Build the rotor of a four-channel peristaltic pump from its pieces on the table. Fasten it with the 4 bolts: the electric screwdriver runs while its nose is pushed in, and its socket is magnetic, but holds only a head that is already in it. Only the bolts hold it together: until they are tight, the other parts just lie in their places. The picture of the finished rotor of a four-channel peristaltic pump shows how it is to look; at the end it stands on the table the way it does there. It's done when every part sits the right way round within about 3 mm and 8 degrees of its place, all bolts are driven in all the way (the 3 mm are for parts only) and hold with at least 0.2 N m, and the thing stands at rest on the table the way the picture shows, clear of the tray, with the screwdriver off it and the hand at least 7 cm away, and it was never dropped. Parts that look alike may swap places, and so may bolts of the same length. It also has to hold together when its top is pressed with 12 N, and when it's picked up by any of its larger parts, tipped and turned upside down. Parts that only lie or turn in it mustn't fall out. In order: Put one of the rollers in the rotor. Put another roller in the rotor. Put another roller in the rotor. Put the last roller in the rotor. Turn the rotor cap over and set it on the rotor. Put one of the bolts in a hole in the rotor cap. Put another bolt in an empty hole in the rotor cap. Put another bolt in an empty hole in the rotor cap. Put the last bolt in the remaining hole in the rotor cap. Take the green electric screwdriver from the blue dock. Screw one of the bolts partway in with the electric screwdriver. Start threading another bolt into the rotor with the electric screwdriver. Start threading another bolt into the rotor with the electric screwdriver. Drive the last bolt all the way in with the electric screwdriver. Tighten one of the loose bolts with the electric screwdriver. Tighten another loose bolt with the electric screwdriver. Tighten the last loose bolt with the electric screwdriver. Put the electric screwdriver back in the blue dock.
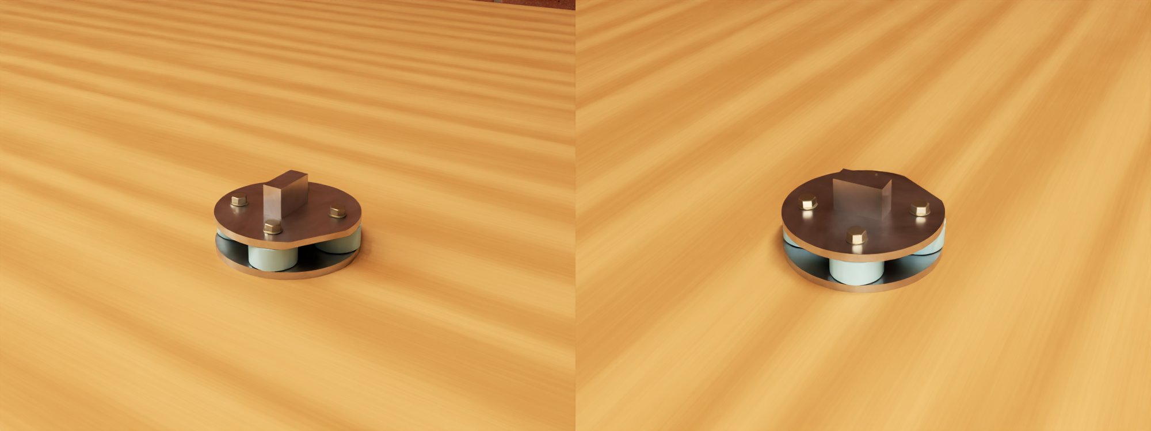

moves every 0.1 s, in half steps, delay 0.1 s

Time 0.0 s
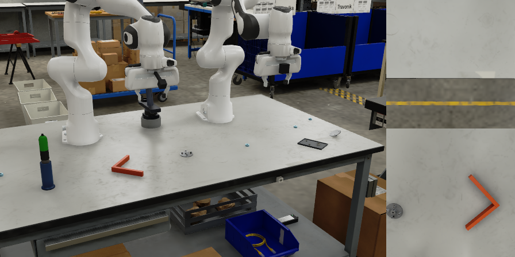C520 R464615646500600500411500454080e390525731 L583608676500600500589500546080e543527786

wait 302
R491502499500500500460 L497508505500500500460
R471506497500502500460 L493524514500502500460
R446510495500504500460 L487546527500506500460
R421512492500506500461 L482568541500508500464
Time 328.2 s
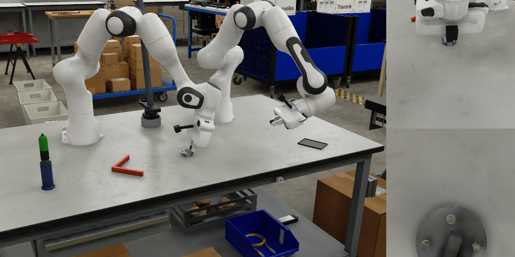C520 R501684688470595491474500597006e433551706 L586658703409539485484500599010e570549760

hold
hold
hold
hold
hold
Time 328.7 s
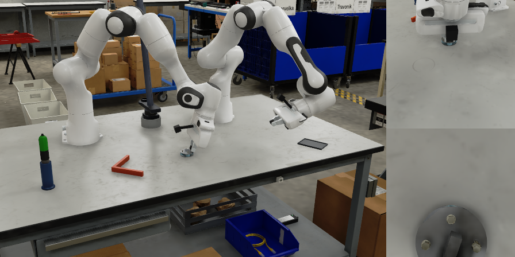C520 R501684688470595491474500597006e433551706 L586658703409539485484500599010e570549760

hold
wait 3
R500500500500500500514 L498500499500500500530
R500500500500500500505 L482502495500498500500
L462506489499496497500
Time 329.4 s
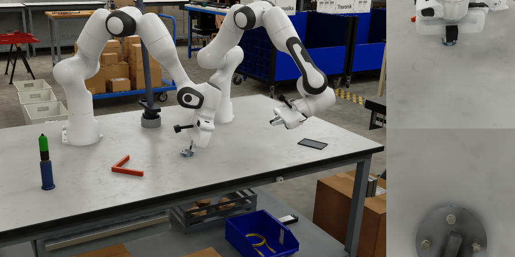C520 R501684688470595491474500597006e433551706 L586658703409539485484500599010e570549760

L438510485499492497500
R500498500 L420514482501488498500
R498478499 L405516479501486498500e456478501
R492456494 L402518477501486496500
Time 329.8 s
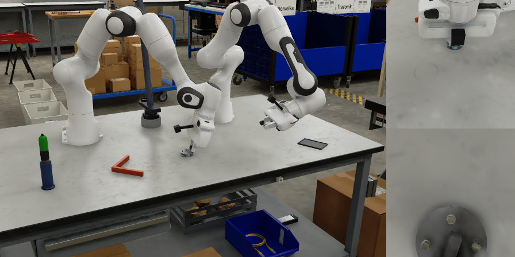C520 R501684688470595491474500597011e433551706 L574660700410540480478500598040e565545761

R472442481498508499500 L400516476499486497500
R444442465495516497531 L402516477499484497500
R423448450494526494500 L401514479501484498500
R412458448493532493500 L403514480501484498500
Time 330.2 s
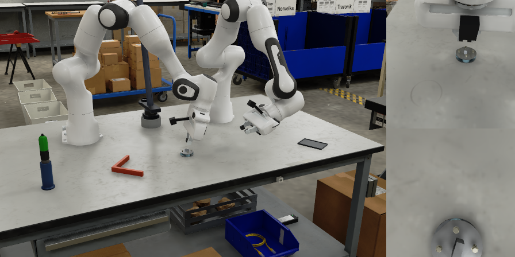C520 R494673684470595491479503598011e424543707 L552664695414541470468500595040e556542761

R407466444491536492500 L403516483500486500500
R407466444491538492500 L401516482498486499500
R407466444493538493500 L401516482500484500500
R410466447494536491500 L403514480499484502500
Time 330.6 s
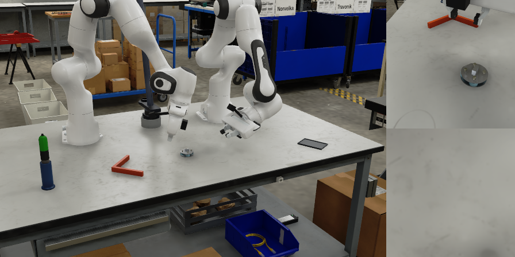C520 R475665673475597492505509599042e409533708 L532667690418541461458500591040e549540760

R412466448494536491500 L408514479499484502500
R412466445494536494500 L413514482499486502500
R413468443494536494500 L426514484499488502500
R413470443494536494500 L443514488499490502500
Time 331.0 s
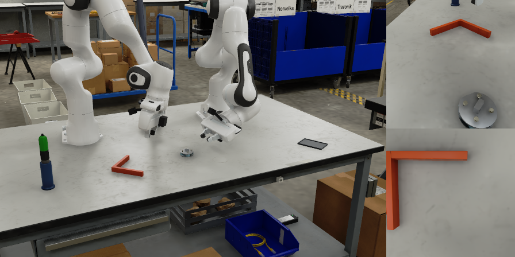C520 R456657661480598494532512594042e395527711 L512670686422540452448500585040e542541757

R412468445494538494500 L467518492
R410468447496538492500 L486520495
R410468447496536492500 L498514496
R408468447497536493500
